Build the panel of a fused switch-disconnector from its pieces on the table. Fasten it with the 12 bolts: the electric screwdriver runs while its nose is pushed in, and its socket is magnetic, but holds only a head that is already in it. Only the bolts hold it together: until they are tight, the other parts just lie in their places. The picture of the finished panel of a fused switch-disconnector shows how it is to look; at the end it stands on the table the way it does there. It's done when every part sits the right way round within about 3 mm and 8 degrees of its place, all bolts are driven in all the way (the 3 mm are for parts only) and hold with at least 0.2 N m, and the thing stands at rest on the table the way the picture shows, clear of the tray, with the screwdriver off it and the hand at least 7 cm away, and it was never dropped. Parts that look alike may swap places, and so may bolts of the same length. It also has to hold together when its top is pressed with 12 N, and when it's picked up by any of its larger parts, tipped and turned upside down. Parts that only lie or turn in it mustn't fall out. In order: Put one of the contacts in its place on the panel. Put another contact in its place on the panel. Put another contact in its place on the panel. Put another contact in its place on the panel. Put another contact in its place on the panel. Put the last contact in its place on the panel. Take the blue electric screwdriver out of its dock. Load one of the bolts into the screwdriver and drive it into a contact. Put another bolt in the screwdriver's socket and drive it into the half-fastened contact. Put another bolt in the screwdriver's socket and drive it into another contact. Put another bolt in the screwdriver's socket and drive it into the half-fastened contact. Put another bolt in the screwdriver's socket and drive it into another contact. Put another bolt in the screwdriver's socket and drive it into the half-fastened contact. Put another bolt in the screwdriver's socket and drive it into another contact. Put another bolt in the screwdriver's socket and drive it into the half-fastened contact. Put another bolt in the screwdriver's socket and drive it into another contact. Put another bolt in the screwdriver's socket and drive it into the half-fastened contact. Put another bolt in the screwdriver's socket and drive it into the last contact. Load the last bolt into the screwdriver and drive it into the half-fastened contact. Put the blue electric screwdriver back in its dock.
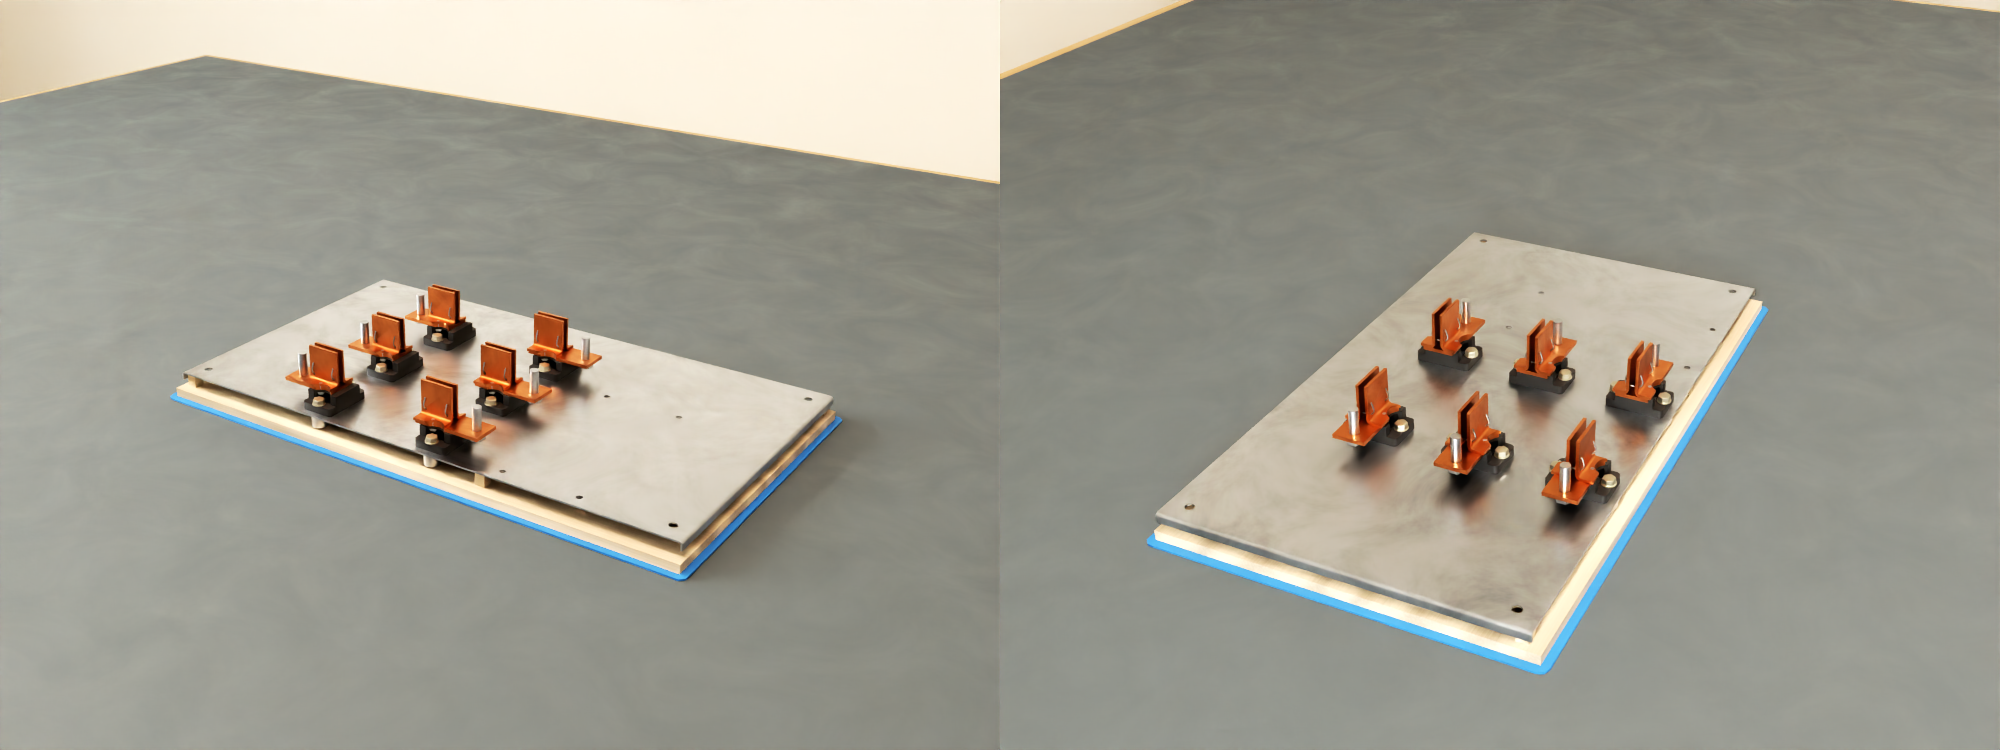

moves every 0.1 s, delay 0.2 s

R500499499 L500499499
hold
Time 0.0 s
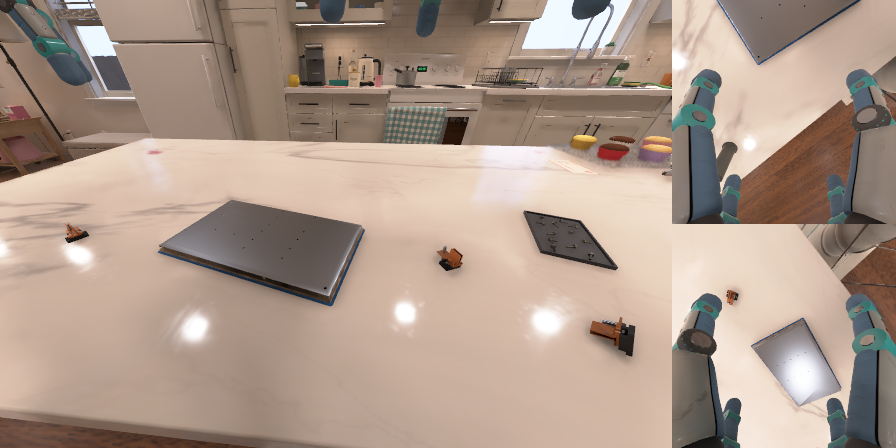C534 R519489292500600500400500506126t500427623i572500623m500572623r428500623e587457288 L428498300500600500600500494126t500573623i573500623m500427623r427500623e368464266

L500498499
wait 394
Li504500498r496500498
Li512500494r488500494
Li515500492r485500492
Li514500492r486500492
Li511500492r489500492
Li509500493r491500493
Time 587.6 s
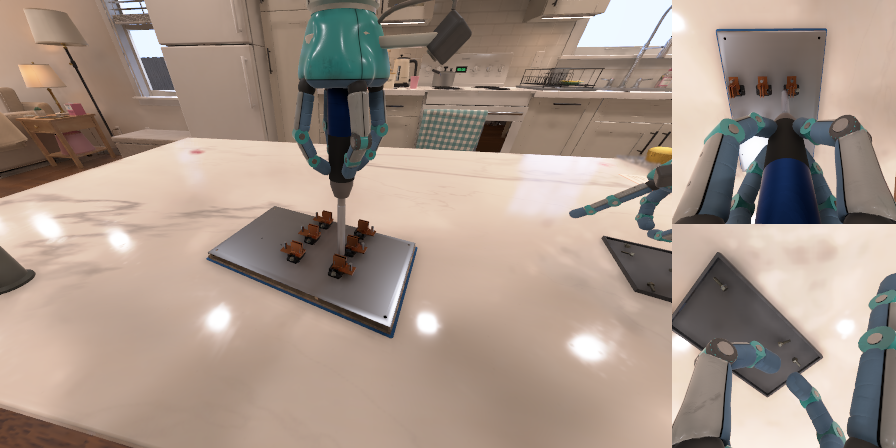C534 R626552321500600500550500587012t500487611i592500612m500513611r406500610e631501250 L502521313501600500532499405023t500520621i517500622m500483621r481500622e430467305

L500500499i461497467r540497467
Li461497467r540497467
L500499499i461497467r540497467
Li461497467r540497467
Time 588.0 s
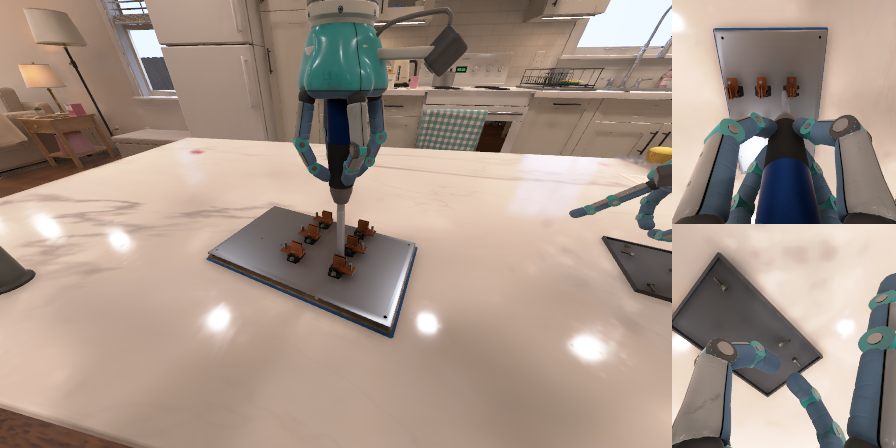C534 R626552321500600500550500587012t500487611i592500612m500513611r406500610e631501250 L502523313501600500532499405023t500520621i517500622m500483621r481500622e430468305

L500498499i461497467r540497467
Li461497467r540497467
L500499499i461497467r540497467
Li461497467r540497467
L500498499i461497467r540497467
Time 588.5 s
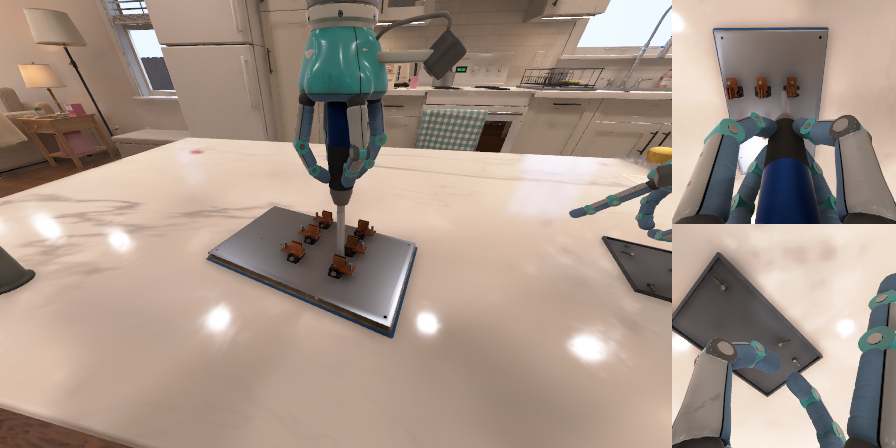C534 R626552321500600500550500587012t500487611i592500612m500513611r406500610e631501250 L502523313501600500532499405023t500520621i517500622m500483621r481500622e430468305

Li461497467r540497467
Li461497467r540497467
Li461497467r540497467
Li461497467r540497467
Li461497467r540497467
Li461497467r540497467
L500498499i461497467r540497467
L500499499i461497467r540497467
L500501499i461497467r540497467
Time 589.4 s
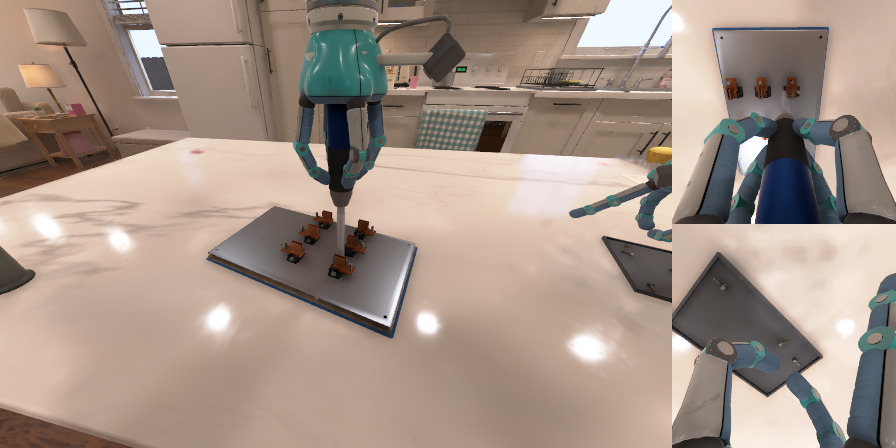C534 R626552321500600500550500587012t500487611i592500612m500513611r406500610e631501250 L502523313501600500532499405023t500520621i517500622m500483621r481500622e430468305

L500501499i461497467r540497467
L500501499i461497467r540497467
L500502499i461497468r540497467
L500503499i461497468r540497467
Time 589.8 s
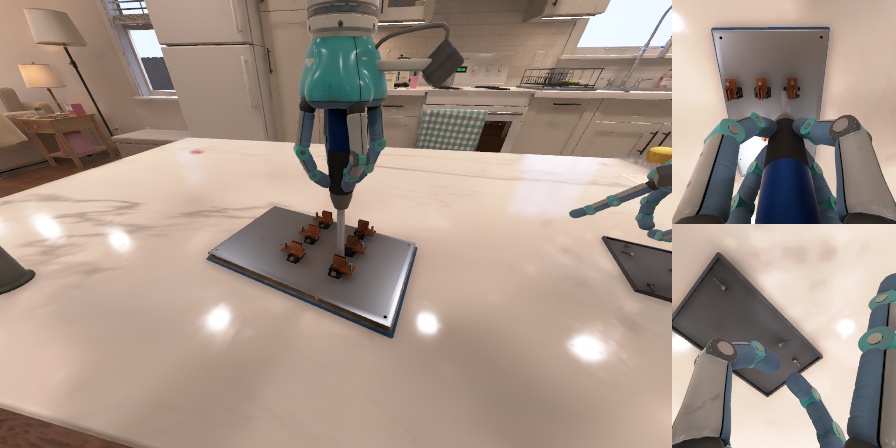C534 R626552321500600500550500587012t500487611i592500612m500513611r406500610e631501250 L502524313501600500532500405023t500520621i517500622m500483621r481500622e430469305

L499503499i461497468r540497467
Li461497468m499539464r540497467
Li461497468m499539464r540497467
L500502499i461497467m499539464r540497467
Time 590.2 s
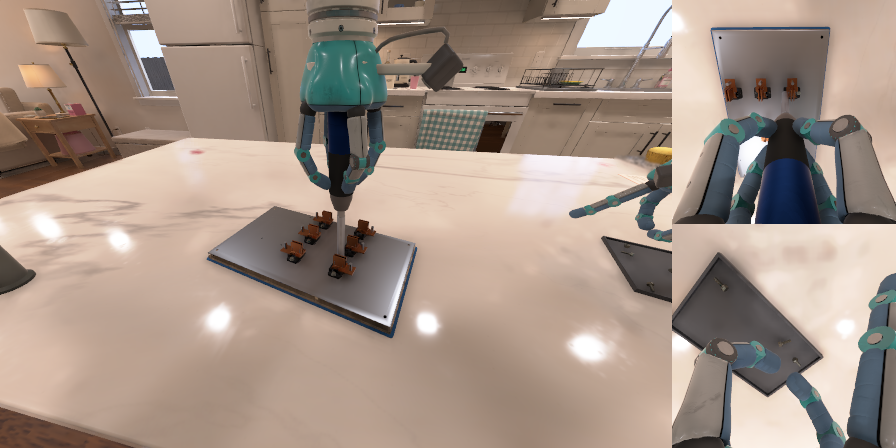C534 R626552321500600500550500587012t500487611i592500612m500513611r406500610e631501250 L502525313501600500532500405023t500520621i517500622m500483621r481500622e430469305

Li461497467m499539464r540497467
Li462497468m499539464r540497467
Li462497468m499539464r540497467
L499502499i461497468m499539464r540497467
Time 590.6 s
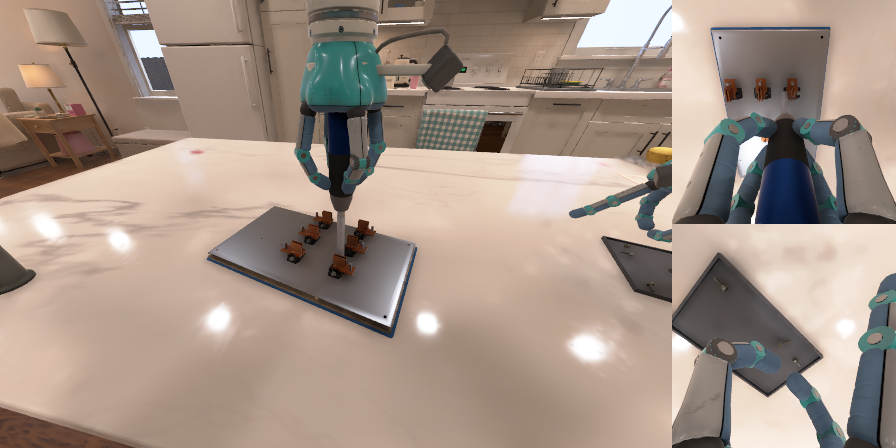C534 R626552321500600500550500587012t500487611i592500612m500513611r406500610e631501250 L502525313501600500532500405023t500520621i517500622m500483621r481500622e430469305

Li461497468m499539464r540497467
Li461497468m499539464r540497467
Li461497468m499539464r540497467
Li461497468m499539464r540497467
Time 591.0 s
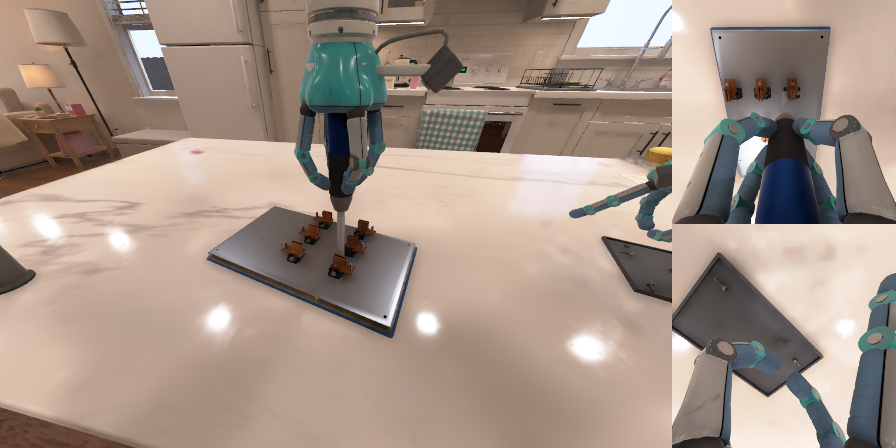C534 R626552321500600500550500587012t500487611i592500612m500513611r406500610e631501250 L502525313501600500532500405023t500520621i517500622m500483621r481500622e430469305

L499502499i461497468m499539464r540497467
Li461497468m499539464r540497467
Li461497468m499539464r540497467
Li461497468m499539464r540497467
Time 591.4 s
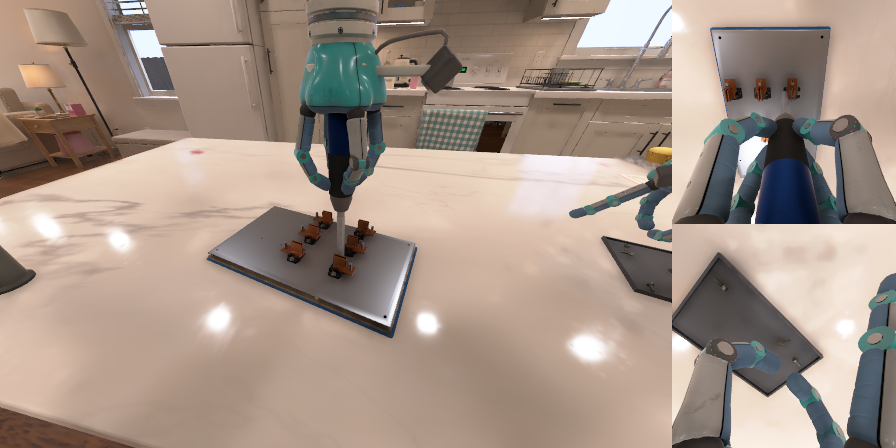C534 R626552321500600500550500587012t500487611i592500612m500513611r406500610e631501250 L502525313501600500532500405023t500520621i517500622m500483621r481500622e430469305

Li461497468m499539464r540497467
Li461497468m499539464r540497467
Li461497468m499539464r540497467
Li461497468m499539464r540497467
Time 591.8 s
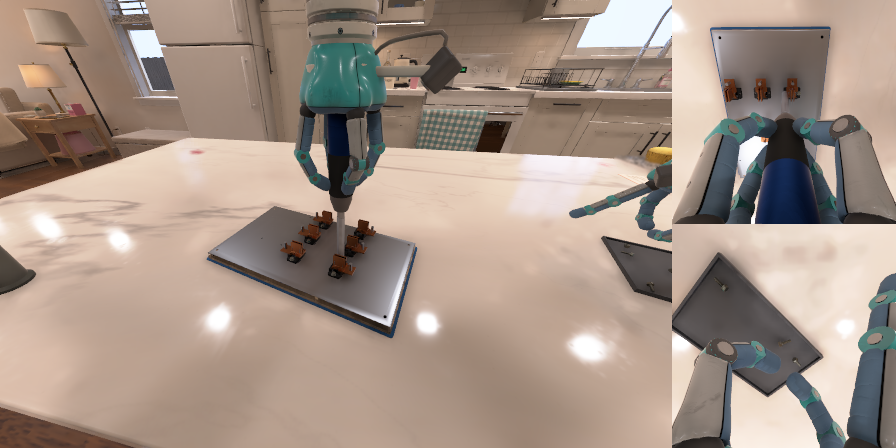C534 R626552321500600500550500587012t500487611i592500612m500513611r406500610e631501250 L502525313501600500532499405023t500520621i517500622m500483621r481500622e430469305

Li461497468m499539464r540497467
L500502499i461497468m499539464r540497467
Li461497468m499539464r540497467
Li461497468m499539464r540497467
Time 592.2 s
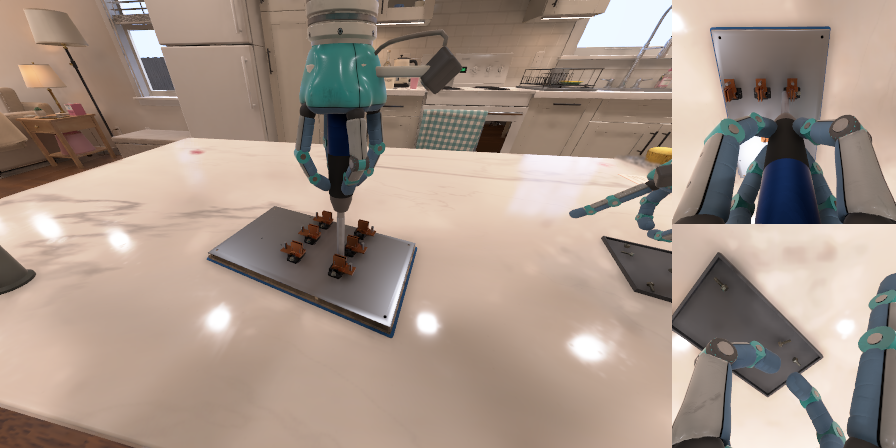C534 R626552321500600500550500587012t500487611i592500612m500513611r406500610e631501250 L502525313501600500532499405023t500520621i517500622m500483621r481500622e430469305

Li462497468m499539464r540497467
L499502499i461497468m499539464r540497467
Li461497468m499539464r540497467
Li461497468m499539464r540497467
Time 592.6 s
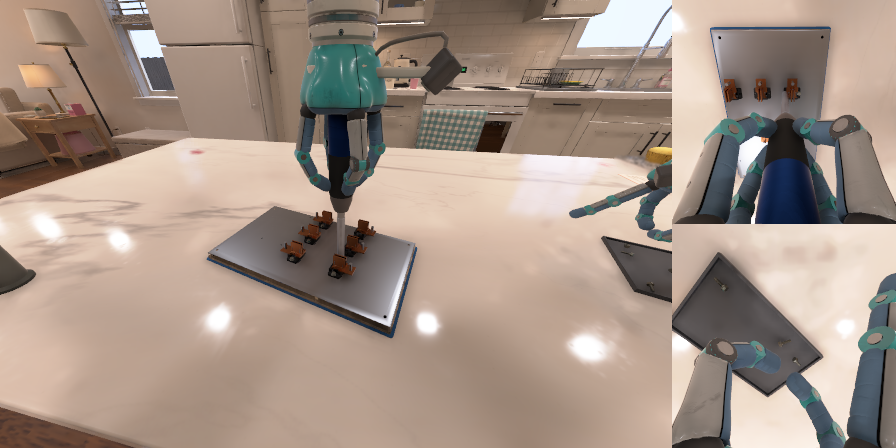C534 R626552321500600500550500587012t500487611i592500612m500513611r406500610e631501250 L502525313501600500532500405023t500520621i517500622m500483621r481500622e430469305

Li461497468m499539464r540497467
L500502499i461497468m499539464r540497467
Li461497468m499539464r540497467
Li462497468m499539464r540497467
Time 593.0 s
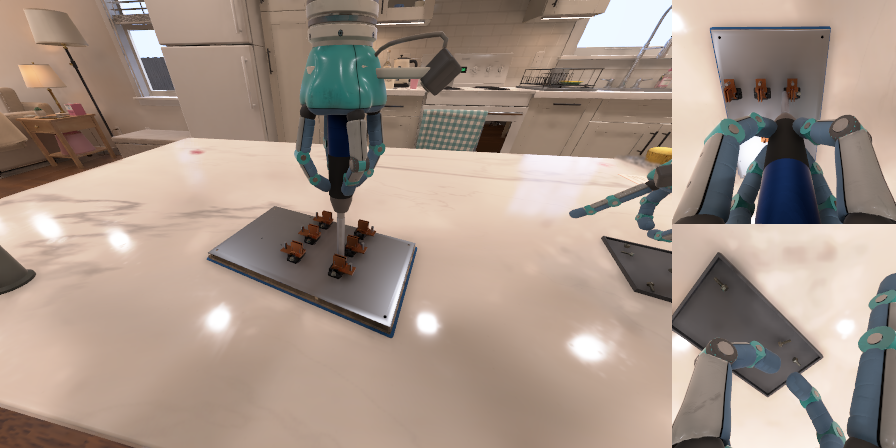C534 R626552321500600500550500587012t500487611i592500612m500513611r406500610e631501250 L502526313501600500532499405023t500520621i517500622m500483621r481500622e430470305

L499502499i462497468m499539464r540497467
Li462497468m499539464r540497467
Li461497468m499539464r540497467
L500502499i461497468m499539464r540497467
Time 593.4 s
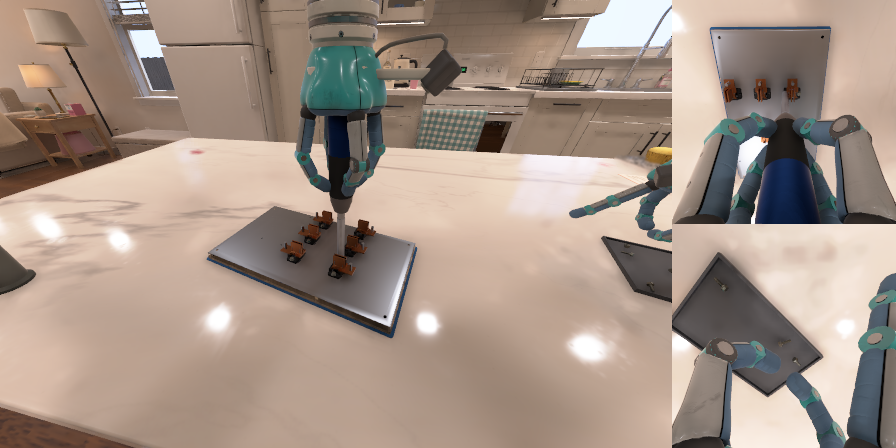C534 R626552321500600500550500587012t500487611i592500612m500513611r406500610e631501250 L502526313501600500532499405023t500520621i517500622m500483621r481500622e430470305

Li461497468m499539464r540497467
L499502499i462497468m499539464r540497467
L499502499i462497468m499539464r540497467
Li461497468m499539464r540497467
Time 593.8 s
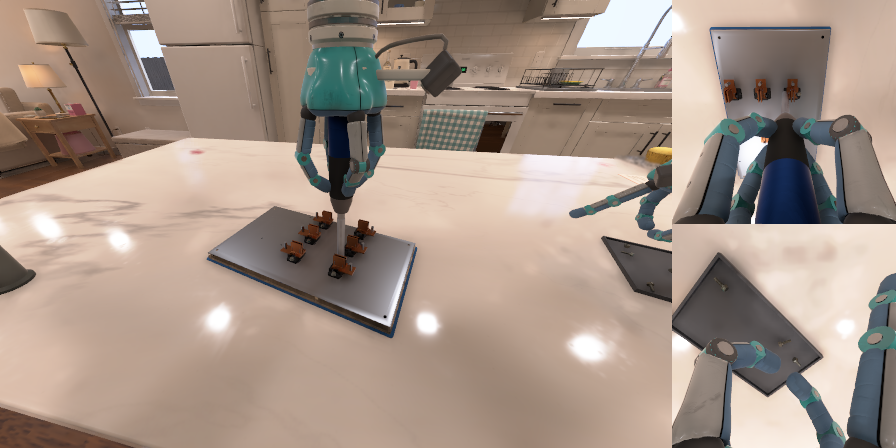C534 R626552321500600500550500587012t500487611i592500612m500513611r406500610e631501250 L502526313501600500532499405023t500520621i517500622m500483621r481500622e430470305

L499503499i461497468m499539464r540497467
Li461497468m499539464r540497467
Li461497468m499539464r540497467
Li461497468m499539464r540497467
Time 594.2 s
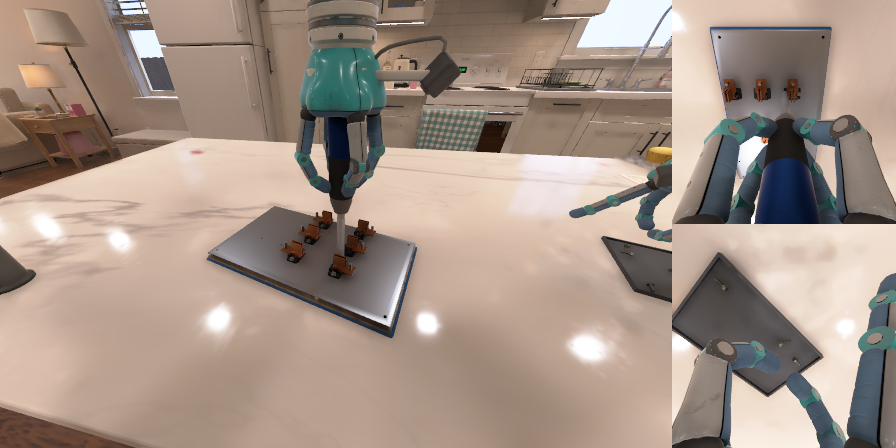C534 R626552321500600500550500587012t500487611i592500612m500513611r406500610e631501250 L502526313501600500533499406023t500520621i517500622m500483621r481500622e430470305

Li461497468m499539464r540497467
Li461497468m499539464r540497467
Li461497468m499539464r540497467
Li461497468m499539464r540497467
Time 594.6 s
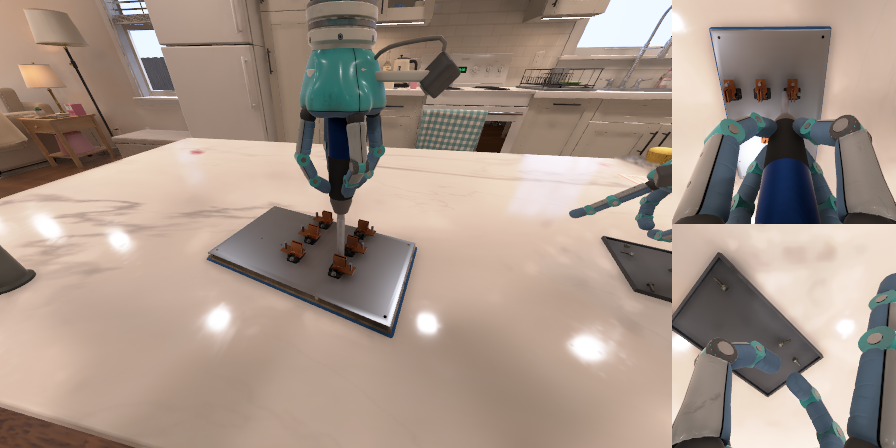C534 R626552321500600500550500587012t500487611i592500612m500513611r406500610e631501250 L502526313501600500532499405023t500520621i517500622m500483621r481500622e430470305

Li461497468m499539464r540497467
Li461497468m499539464r540497467
Li461497467m499539464r540497466
Li461497467m499539464r540497466
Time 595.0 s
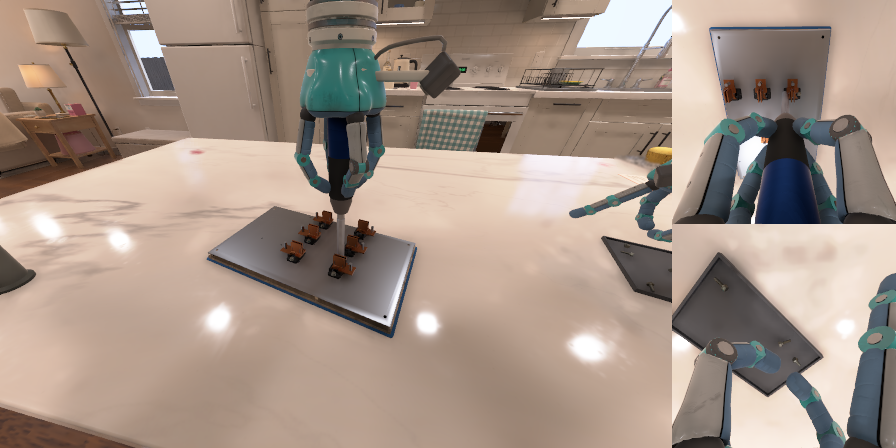C534 R626552321500600500550500587012t500487611i592500612m500513611r406500610e631501250 L502526313501600500532499405023t500520621i517500622m500483621r481500622e430470305

Li461497468m499539464r540497467
Li461497468m499539464r540497467
Li461497468m499539464r540497467
Li461497467m499539464r540497466
Li461497467m499539464r540497466
Li461497467m499539464r540497466
Li461497468m499539464r540497467
Li461497468m499539464r540497467
Li461497467m499539464r540497466
Li461497467m499539464r540497466
Li461497467m499539464r540497466
Li461497467m499539464r540497466
Li461497467m499539464r540497466
Li461497467m499539464r540497466
Li461497467m499539464r540497466
Li461497467m499539464r540497466
Li461497467m499539464r540497466
Li461497467m499539464r540497466
Li461497467m499539464r540497466
Li461497467m499539464r540497466
Li461497467m499539464r540497466
Li461497467m499539464r540497466
Li461497467m499539464r540497466
Li461497467m499539464r540497466
Li461497467m499539464r540497466
Li461497467m499539464r540497466
Li461497467m499539464r540497466
Li461497467m499539464r540497466
Li461497467m499539464r540497466
Li461497467m499539464r540497466
Li461497467m499539464r540497466
Li461497467m499539464r540497466
Li461497467m499539464r540497466
Li461497467m499539464r540497466
Li461497467m499539464r540497466
Li462497467m499539464r540497466
Li462497467m499539464r540497466
Li461497467m499539464r540497466
Li461497467m499539464r540497466
Li461497467m499539464r540497466
Li462497467m499539464r540497466
Li462497467m499539464r540497466
Li462497467m499539464r540497466
Li461497467m499539464r540497466
Li461497467m499539464r540497466
Li462497467m499539464r540497466
Li462497467m499539464r540497466
Li462497467m499539464r540497466
Li462497468m499539464r540497467
Li462497468m499539464r540497467
Li461497467m499539464r540497466
Li461497467m499539464r540497466
Li462497467m499539464r540497466
Li462497467m499539464r540497466
Li462497468m499539464r540497467
Li462497468m499539464r540497467
Li461497468m499539464r540497467
Li461497468m499539464r540497467
Li461497467m499539464r540497466
Li462497467m499539464r540497466
Li462497468m499539464r540497467
Li462497468m499539464r540497467
Li462497468m499539464r540497467
Li461497468m499539464r540497467
Li461497467m499539464r540497466
Li462497467m499539464r540497466
Li462497467m499539464r540497466
Li462497468m499539464r540497467
Li462497468m499539464r540497467
Li462497468m499539464r540497467
Li462497467m499539464r540497466
Li462497467m499539464r540497466
Li462497468m499539464r540497467
Li462497468m499539464r540497467
Li462497468m499539464r540497467
Li462497467m499539464r540497466
Li462497467m499539464r540497466
Li462497468m499539464r540497467
Li462497468m499539464r540497467
Li462497468m499539464r540497467
Li462497467m499539464r540497466
Li462497467m499539464r540497466
Li462497468m499540464r540497467
Li462497468m499540464r540497467
Li462497468m499539464r540497467
Li462497467m499539464r540497466
Li462497467m499539464r540497466
Li462497467m499539464r540497466
Li462497467m499539464r540497466
Li462497467m499539464r540497466
Li462497467m499539464r540497466
Li462497467m499539464r540497466
Li462497467m499539464r540497466
Li462497467m499539464r540497466
Li462497467m499539464r540497466
Li462497467m499539464r540497466
R500498500500502500500 L500503499t500481490i472498482m499530480r530498481
R501498501500506500500 L500505499500500501500t500495498i492499497m500508497r508499497
R502497501500513500500 L500506498t500501500i501500500m500499500r499500500
R502497502500523500500 Lt500502500i502500500m500498500r498500500
R502496503499532501500 Lt500494498i490500496m500510496r510500496
R503495504499540501500 Lt500481491i472500484m500528484r528500485
